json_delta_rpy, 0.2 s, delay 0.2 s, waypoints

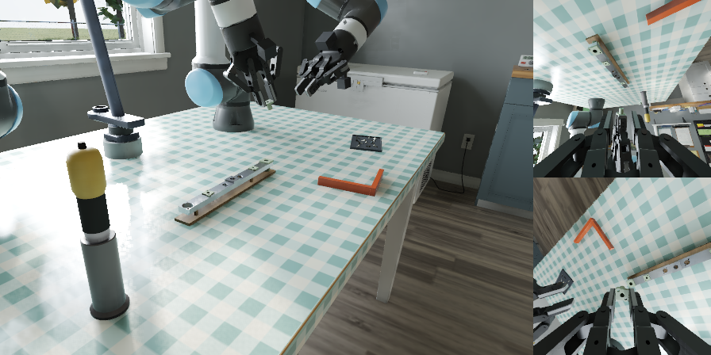R 432 47 214, 20 35 -92, -45 -80 -40, 18. L 472 168 220, -20 -76 -62, 95 -29 6, 25. Camera 843 -586 342, -49 78 -39, 84 54 3

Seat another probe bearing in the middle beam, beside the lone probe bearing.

{"right": {"position": {"x": -27.8, "y": -82.3, "z": -89.2}, "rotation": {"roll": -17.0, "pitch": 10.8, "yaw": -44.8}, "grip": 0.10}, "left": {"position": {"x": -0.2, "y": -0.2, "z": -0.1}, "rotation": {"roll": 0.0, "pitch": 0.1, "yaw": -0.1}}}
